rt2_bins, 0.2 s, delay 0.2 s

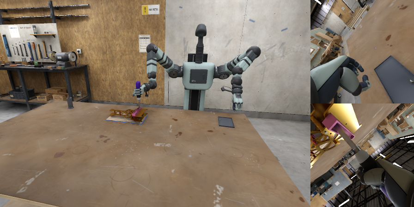R 493 -499 186, 34 -94 -7, 94 34 -4, 0, tips 29 53 87, 16 31 59, 4 30 58, -8 27 53. L 525 210 98, 0 0 -100, -100 1 0, 5, tips 15 -26 90, 15 -52 91, 6 -37 62, -8 -34 55. Base. Camera 1618 -159 526, -93 -14 -34, -14 99 0

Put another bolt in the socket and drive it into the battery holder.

0 128 128 128 128 128 128 255 128 128 128 128 128 128 128 129 129 128 128 128 128 128 128 128 128 128 239 128 128 128 128 128 128 128 128 128 128 128 128 128 128 128
